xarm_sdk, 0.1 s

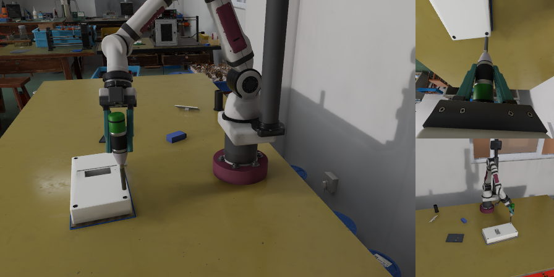R 350 154 951, 6 50 -86, -99 12 0, 36. Camera 314 918 1303, -20 -89 -41, -97 22 0
arm.set_servo_cartesian([349.6, 154.1, 951.1, -179.8, 30.6, -96.8])
arm.set_gripper_position(387)

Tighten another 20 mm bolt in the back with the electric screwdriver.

arm.set_servo_cartesian([348.8, 153.6, 950.1, -179.8, 30.6, -96.8])
arm.set_gripper_position(0)
